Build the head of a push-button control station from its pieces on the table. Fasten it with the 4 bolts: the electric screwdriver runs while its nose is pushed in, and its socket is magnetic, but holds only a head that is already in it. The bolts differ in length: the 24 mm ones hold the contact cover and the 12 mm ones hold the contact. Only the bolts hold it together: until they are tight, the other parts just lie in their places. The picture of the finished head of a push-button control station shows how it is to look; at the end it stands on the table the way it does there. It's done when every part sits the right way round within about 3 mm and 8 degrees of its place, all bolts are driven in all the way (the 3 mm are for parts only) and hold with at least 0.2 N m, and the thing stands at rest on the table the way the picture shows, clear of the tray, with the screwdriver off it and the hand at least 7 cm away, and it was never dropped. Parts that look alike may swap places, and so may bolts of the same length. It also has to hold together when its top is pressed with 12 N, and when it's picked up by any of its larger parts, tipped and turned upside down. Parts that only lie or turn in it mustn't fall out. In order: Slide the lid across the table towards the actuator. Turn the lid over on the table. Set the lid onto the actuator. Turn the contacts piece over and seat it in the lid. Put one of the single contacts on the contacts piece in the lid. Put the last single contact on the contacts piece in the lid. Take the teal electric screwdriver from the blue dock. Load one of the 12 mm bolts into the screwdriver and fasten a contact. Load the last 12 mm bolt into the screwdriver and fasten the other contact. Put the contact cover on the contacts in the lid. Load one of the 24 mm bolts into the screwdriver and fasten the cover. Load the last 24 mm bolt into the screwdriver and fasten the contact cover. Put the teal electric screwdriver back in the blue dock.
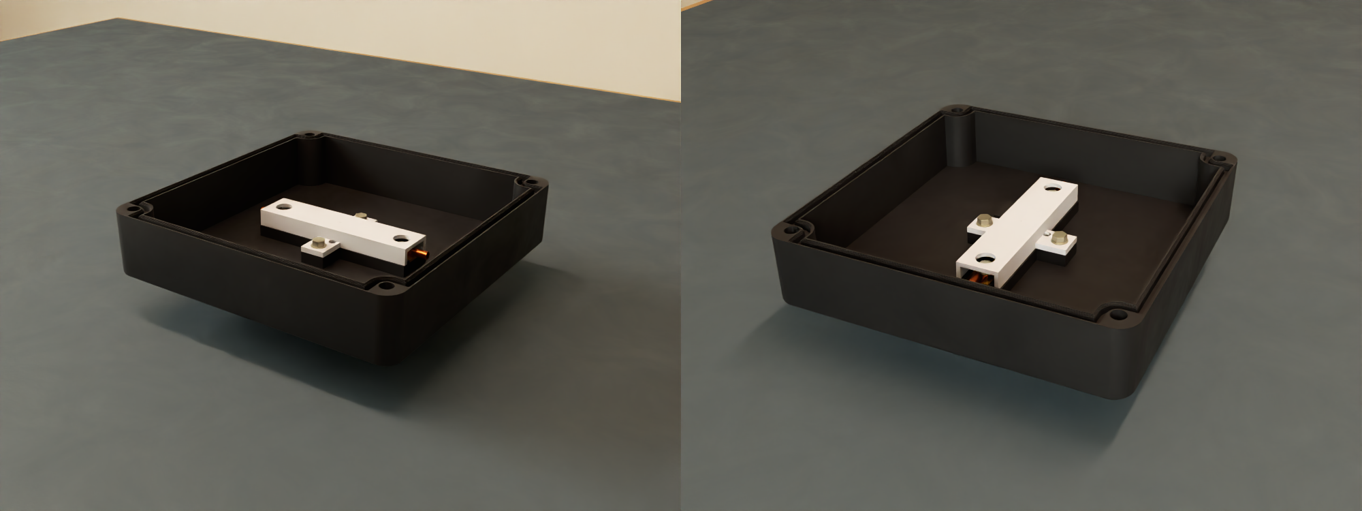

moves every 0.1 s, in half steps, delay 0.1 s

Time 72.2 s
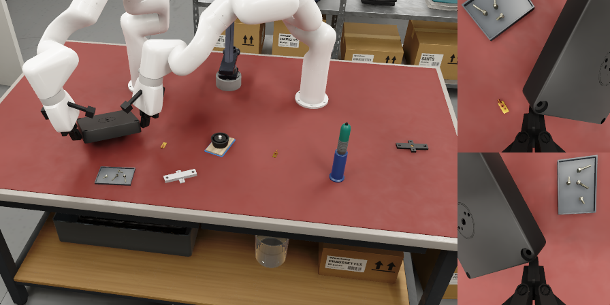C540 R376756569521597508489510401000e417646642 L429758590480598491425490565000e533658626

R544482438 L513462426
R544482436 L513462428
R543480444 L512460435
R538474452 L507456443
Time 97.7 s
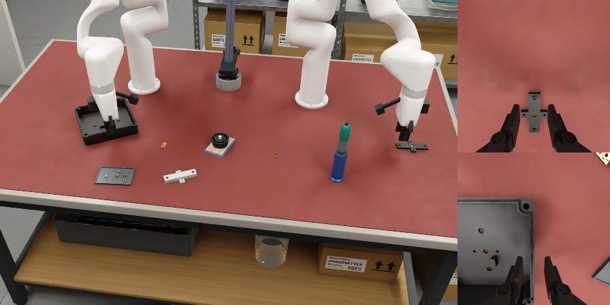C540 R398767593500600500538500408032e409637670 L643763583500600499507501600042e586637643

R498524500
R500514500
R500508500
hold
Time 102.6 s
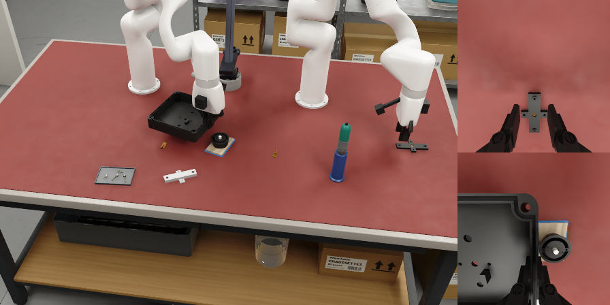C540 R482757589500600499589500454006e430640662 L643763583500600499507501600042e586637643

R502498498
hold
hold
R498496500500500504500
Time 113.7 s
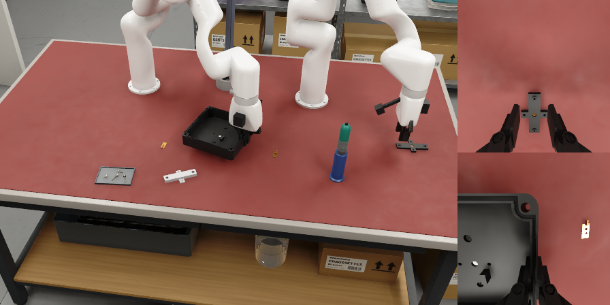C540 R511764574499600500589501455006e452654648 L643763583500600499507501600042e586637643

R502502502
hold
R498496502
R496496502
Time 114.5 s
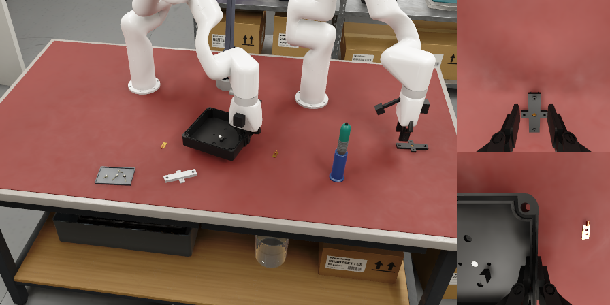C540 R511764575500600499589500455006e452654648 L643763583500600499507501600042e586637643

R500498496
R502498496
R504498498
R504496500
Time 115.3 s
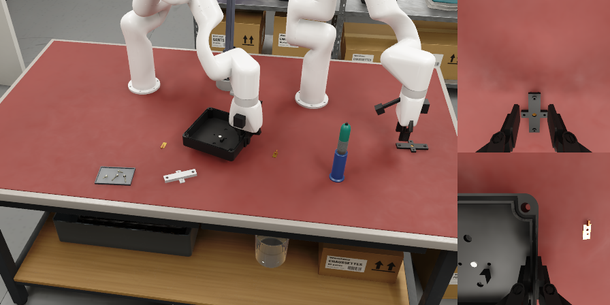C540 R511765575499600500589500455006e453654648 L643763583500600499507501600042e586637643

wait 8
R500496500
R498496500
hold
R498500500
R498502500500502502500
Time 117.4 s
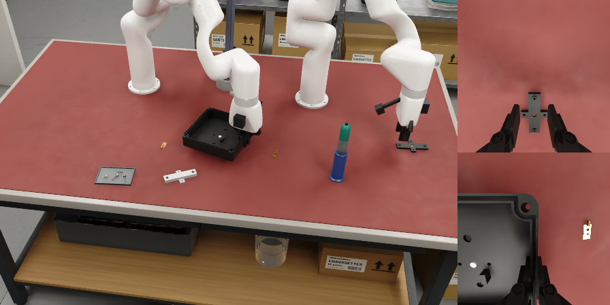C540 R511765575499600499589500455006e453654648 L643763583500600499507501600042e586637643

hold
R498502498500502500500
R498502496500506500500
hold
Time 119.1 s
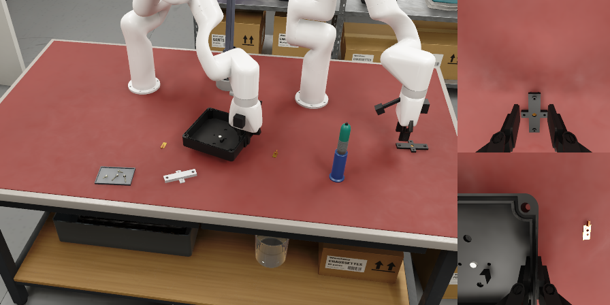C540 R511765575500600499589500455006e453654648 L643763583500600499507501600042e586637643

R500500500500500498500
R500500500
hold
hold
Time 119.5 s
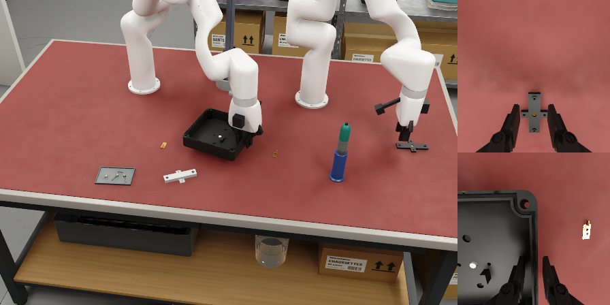C540 R511765575501600499589499455026e453654648 L643763583500600499507501600042e586637643

R500498500
R500492500
R500482500
R502466500
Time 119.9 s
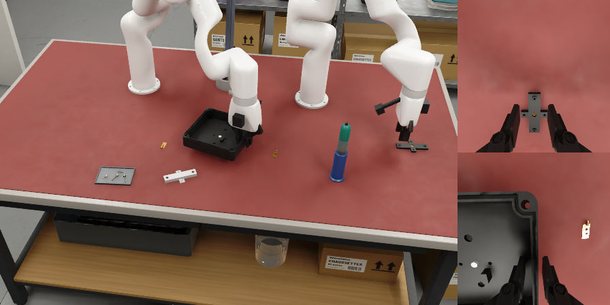C540 R511764575501600499589499455025e452654649 L643763583500600499507501600042e586637643

R502456500
R502454500
R500460500
R500468500
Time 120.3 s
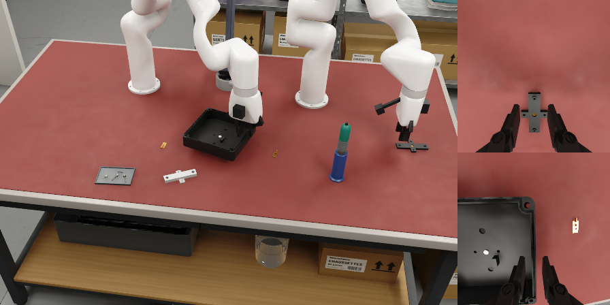C540 R511755575501600499589499455025e450651650 L643763583500600499507501600042e586637643

R500478498
R498492500
hold
hold
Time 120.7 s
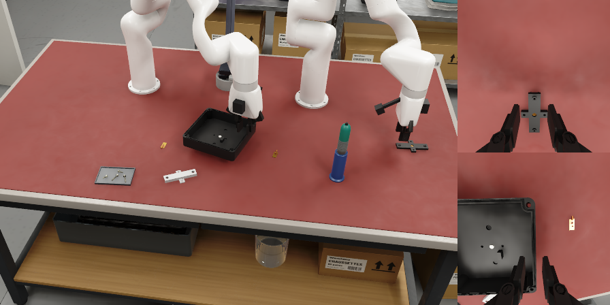C540 R511751575501600499589499455025e448650651 L643763583500600499507501600042e586637643

hold
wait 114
L500502500
L502510500
L504520500
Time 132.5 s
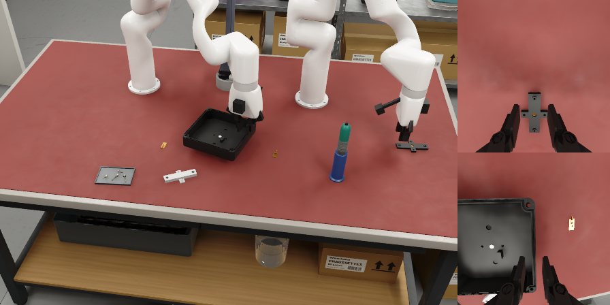C540 R511751575501600499589499455025e448650651 L643763583500600499507501600042e586637643

L508532499
L512540501
L508538501500502500500
L504530502
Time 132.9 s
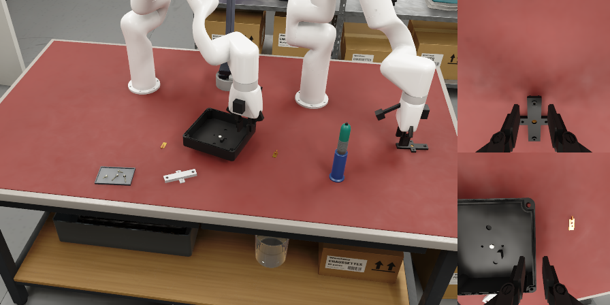C540 R511751575501600499589499455025e448650651 L645769582500600500507500600042e583640631

L500520500
L500512500
hold
hold
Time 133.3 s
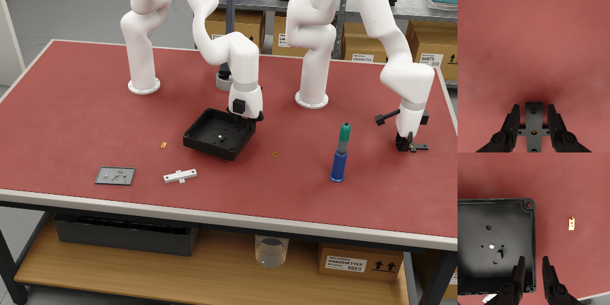C540 R511751575501600499589499455025e448650651 L645774583500600500507500600042e583642625

hold
L500500500500500500460
L500500500500500500460
L500500500500500500460
L500500500500500500464
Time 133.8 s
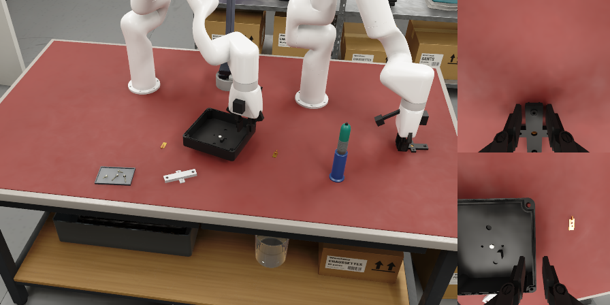C540 R511751575501600499589499455025e448650651 L645774583500600500507500600032e583642625

hold
hold
hold
hold
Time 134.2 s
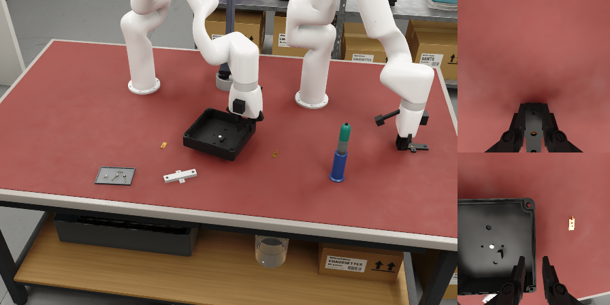C540 R511751575501600499589499455025e448650651 L645774583500600500507500600025e583642625

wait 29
R498498500500502498540 L500498500
R494494501499510494540 L500492500
R488488501501520490540 L500482500
R478480502502534480540 L496470500500498502500
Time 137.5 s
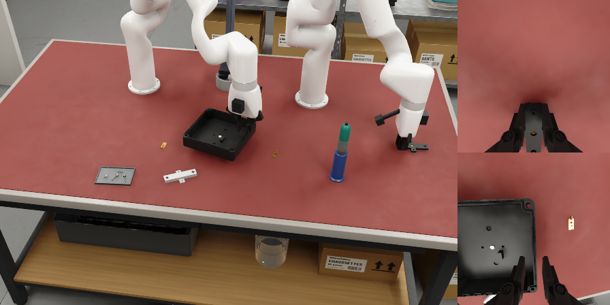C540 R511751575503600499588497452026e447649652 L645773583500600500507500600025e583642626

R468472503505550471540 L488458499500496504500
R460464502509562465500 L472450497503492508500
R456458506512570459500 L453448494503488512500
R452454504520574454500 L433454494506484518500
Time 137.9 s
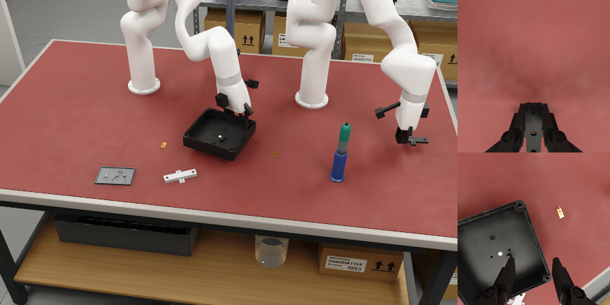C540 R506746575518598498569486429054e437643657 L643766582498600499505501600025e584638638

R448450505525578449500 L417458496508480523500e534498581
R446452505533576449500 L405460493508478525500
R448452507539570448500 L405462493509474527500
R448452505544564450500 L399462491511474529500
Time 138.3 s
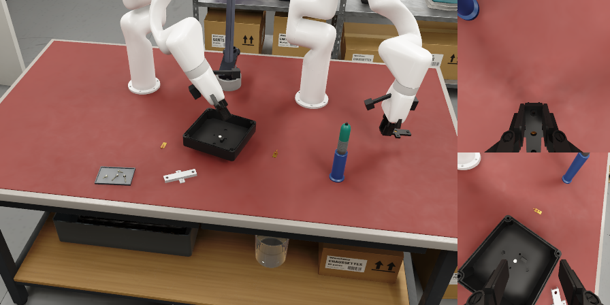C540 R494735577552585494508488401072e423638666 L626756581483598503490496599025e591637656

R452452506546556450500 L401464491513476529500
R450452507553554447500 L399462489513476529500
R448448503561552446500e458500522 L399462489515476527500
R448446505565544444500 L399462489517476527500
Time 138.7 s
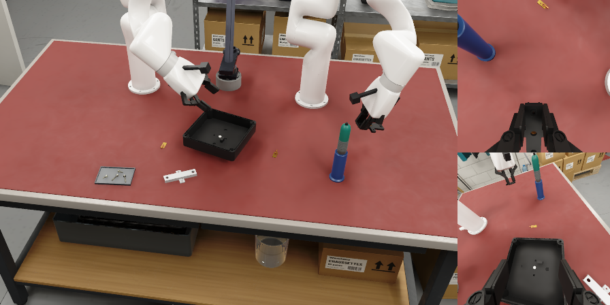C540 R483725578577563490466528410072e413636673 L605748579463593506473484595025e594638662

R448448507567538444500 L399464491517478527500
R446450505571530443500 L401464491517478529500
R448448505573524443500 L399464491519478528500
R456454504567516448500 L399464491519480526500
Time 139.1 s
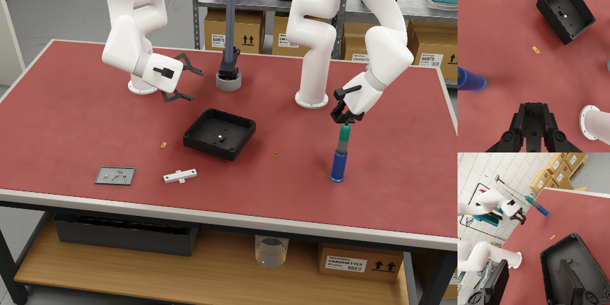C540 R472713579594532488466580450072e407637676 L583740577445583509462466586025e594639663

R468458503558510454500 L397462491521480526500
R480470500543506466500 L399462489522480526500
R490482501530502477500 L401462489522482526500
R500492500517500486500 L400462487522482526500
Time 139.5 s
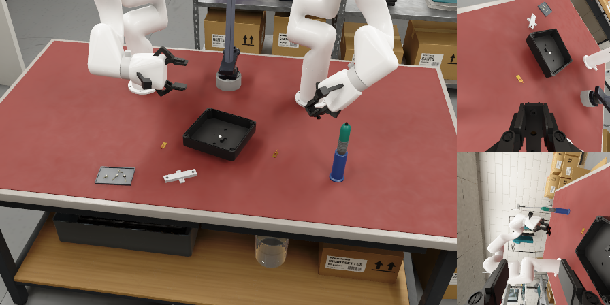C540 R465704580599505486493599492072e407637674 L561733576429570511458446573025e594638662

R504496500507500493500 L401464489524484526500
L401462489524484526500
R502500500 L399462489524484526500
L399462489526486526500
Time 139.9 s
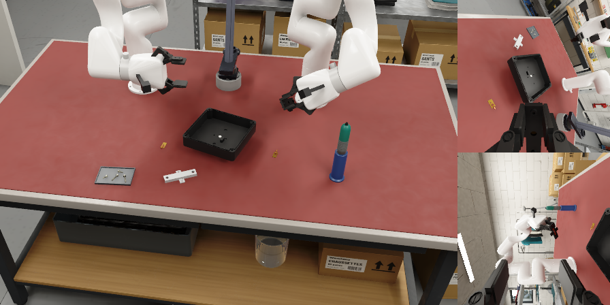C540 R465703580599500485500600501072e408637672 L540724574417554513462427557025e592638657

L401464491526488526500
L399462489526488526500
L401464489528488525500
L401464489528492525500
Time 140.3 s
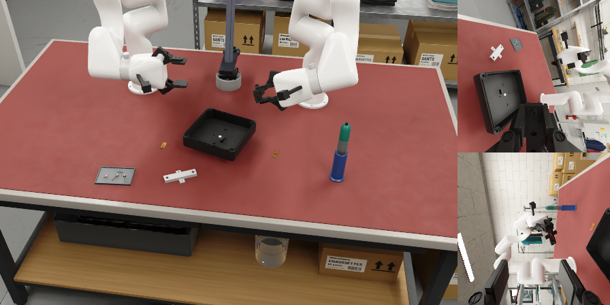C540 R465703580599500486500600500072e408637672 L519716572408535514472412537025e587637651

L402464487528492525500
L403464489528494523500
L409468490526494522500
L421472491524494520500
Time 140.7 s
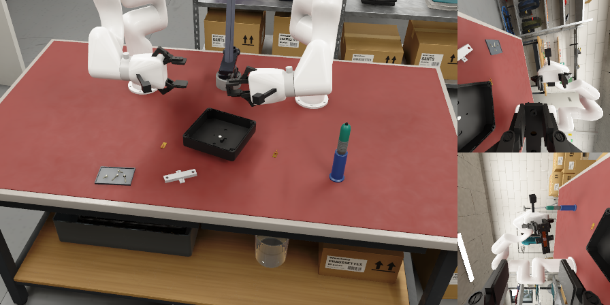C540 R465703580599500486500600500072e408637672 L498708569402516516487402516025e578637644

L439478494520496516500
L459484496513498511500
L476490496507498507500
L490496497
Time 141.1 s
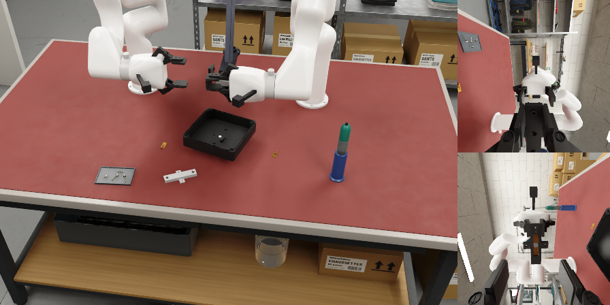C540 R465703580599500486500600500072e408637672 L484703568401502515498400501025e572638640

hold
hold
hold
hold
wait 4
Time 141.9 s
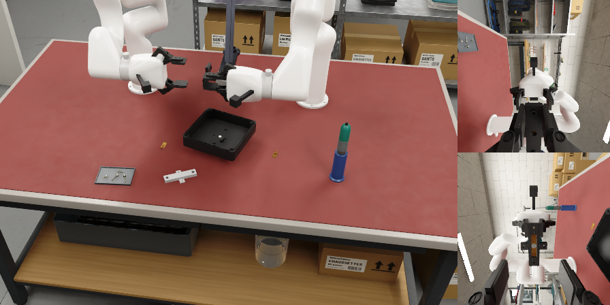C540 R465703580599500486500600500072e408637672 L483702568401500514500400500025e571638639

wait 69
R504500500
R512500499
R526500498
R540502494
R550502493
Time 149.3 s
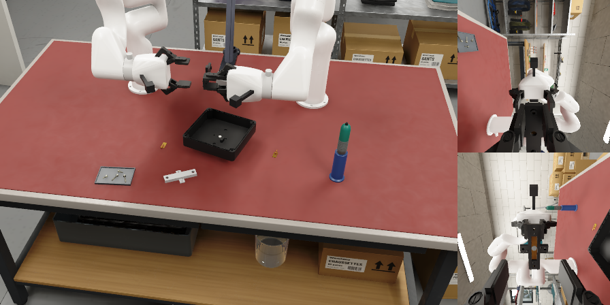C540 R469703579599500486500600500072e409637672 L483702568401500514500400500025e571638639

R546500494
R535500493
R530500497
R522502498
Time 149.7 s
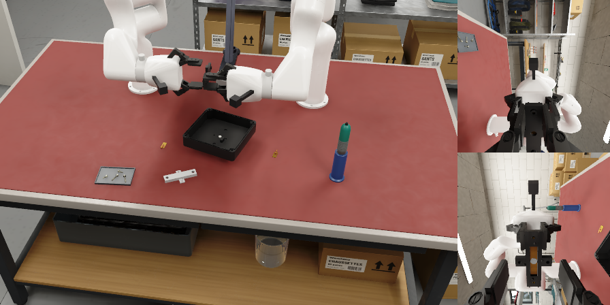C540 R478703578599500486500600500072e411637670 L483702568401500514500400500025e571638639

R512500499
R506500499
hold
hold
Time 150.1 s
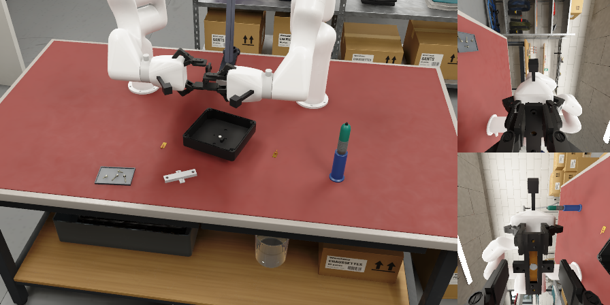C540 R481703578599500486500600500072e412637670 L483702568401500514500400500025e571638640

R498500500500500500460
R498500500500500500460
R500500500500500500460
R500500500500500500460
R500500500500500500460
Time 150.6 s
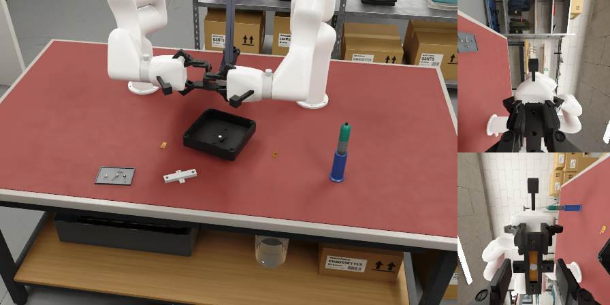C540 R481703578599500486500600500059e412637670 L483702568401500514500400500025e571638639

R500500500500500500490
R500500500500500500490
R500500500500500500490
hold
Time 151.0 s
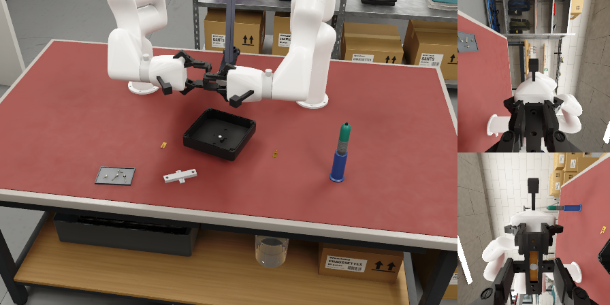C540 R481703578599500486500600500057e412637670 L483703568401501514500400500025e571638639

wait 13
L498500500500500500514
hold
hold
hold
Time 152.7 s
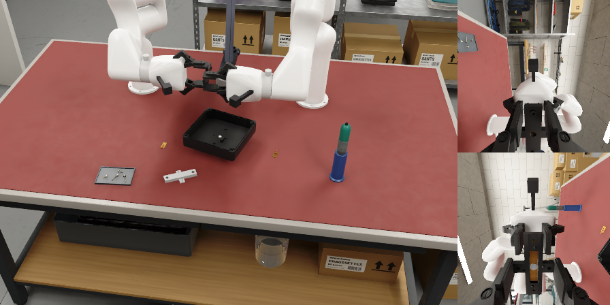C540 R481703578599500486500600500057e412637670 L483702568401500514500400501038e571638640

L506500499
L518500496
L531500493
L546500494
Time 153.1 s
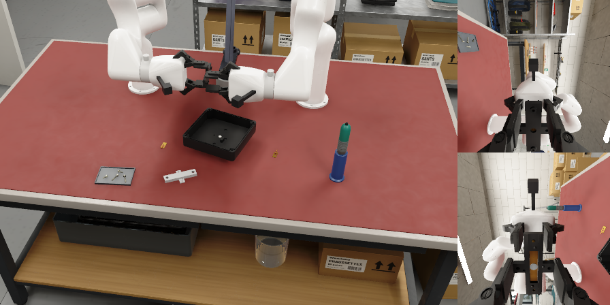C540 R481703578599500486500600500057e412637670 L485703568401501514499400500039e571638640

L552500493
L543500492
L524500498
L510500499
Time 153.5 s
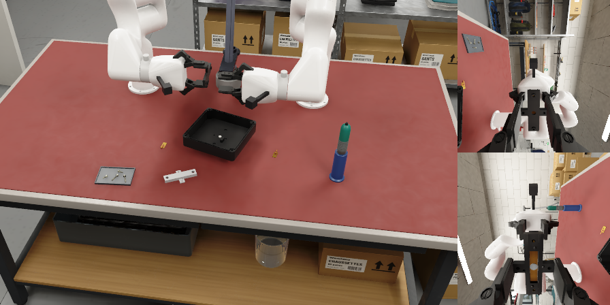C540 R481703578599500486500600500057e412637670 L495703566401501514500400500039e574638640

hold
hold
L500500500
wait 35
R502504500500500504500 L502504500500500498477
R504510502503500510500 L506508501499500494500
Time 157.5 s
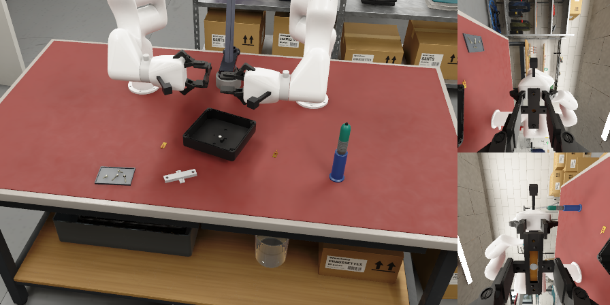C540 R481703578599500486500600500057e412637670 L495703566401501514500400500039e574638640

R506520503506500520500 L514520505497500484500
R509534507511502531500 L525536508492500475500
R515550509516502545500 L535550513491500463500
R519566512519504558500 L544562516490502453500
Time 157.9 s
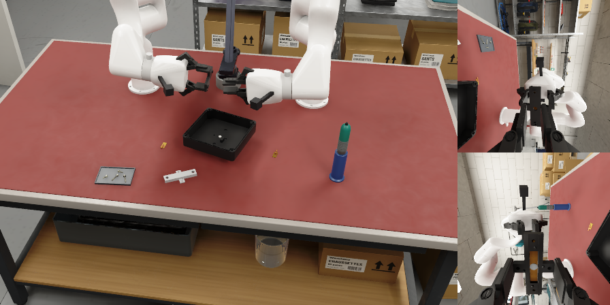C540 R482708579598514486486599505057e410636673 L498707567402512514489401503016e577637642

R521576512521506570500 L552568517487502445500e550498540
R519578510521510576500 L554574519485504443500
R521580512521510578500 L556572515485504441500
R517578510519512575500 L552572517486504441500
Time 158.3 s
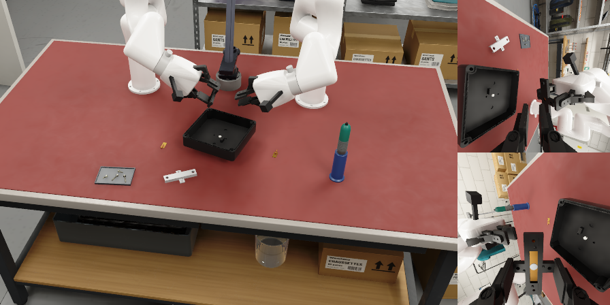C540 R486724581579560489443579521057e411636675 L509722571413548513454412513016e586637650

R519578514517512575500 L554574517486504441500
R519578514515514575500 L560580519486506437500
R515574511512514567500 L562578518486506437500
R509572509511512557500 L560576519486506437500
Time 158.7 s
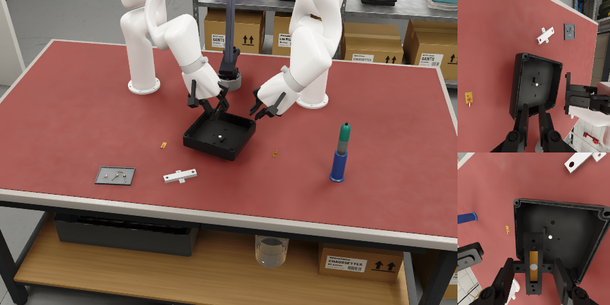C540 R490740584536593494413535536057e421637669 L521738574441580509422441522016e588637656

R505562506508508543500 L556572517488506441500
R504548504505504530500 L550568515491506447500
R504536504502504518500 L544566516494504452500
R502522500501502508500 L534556515495504462500
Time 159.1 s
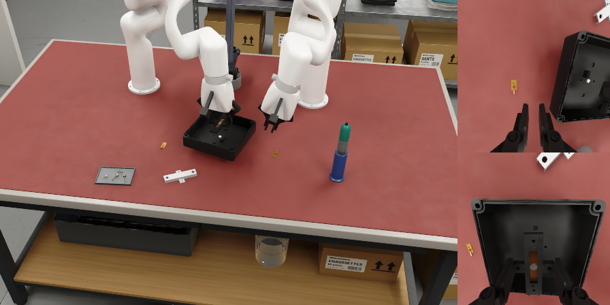C540 R491753585502600499410503542057e432641659 L533753578479598503407480529016e584636656

R500512500 L525544510496502474500
R498504500e506500503 L514528505497500486500
L506518503499500494500
hold
